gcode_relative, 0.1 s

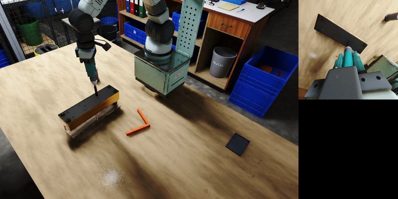R 403 -72 287, -1 0 -100, -72 -70 1, 32. Camera 754 585 790, -55 -48 -68, -69 72 4

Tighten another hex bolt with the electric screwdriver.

G91 G1 X22.2 Y-3.3 Z0.0 A0.0 B0.0 C3.2 S1.4
